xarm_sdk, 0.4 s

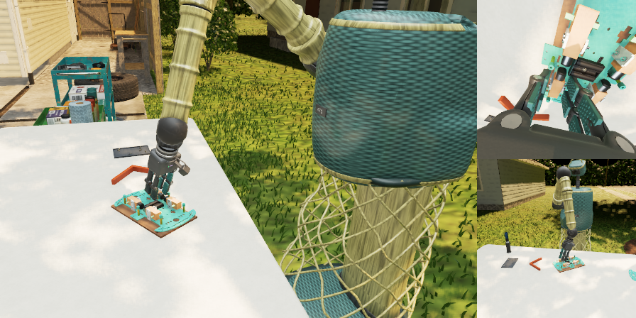R 696 -95 53, 20 -30 -93, 85 53 1, 32. Base. Camera 777 937 599, -29 -87 -40, -95 31 3
arm.set_servo_cartesian([695.7, -94.8, 53.5, 179.1, 21.2, 121.5])
arm.set_gripper_position(246)
base.move(0.0, 0.0, 0.0)

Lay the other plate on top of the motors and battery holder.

arm.set_servo_cartesian([694.1, -93.0, 67.1, 179.2, 21.2, 121.5])
